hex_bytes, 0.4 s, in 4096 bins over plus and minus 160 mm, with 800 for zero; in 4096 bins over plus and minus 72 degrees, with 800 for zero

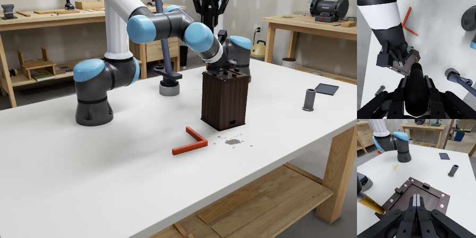R 169 314 1143, 41 53 75, 88 0 -48, 0. L 109 152 1174, 0 100 0, -84 0 54, 33. Camera 544, 0 42 91, 100 0 0

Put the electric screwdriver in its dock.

800800800800800800FFF6296357087FA7F5737BB3
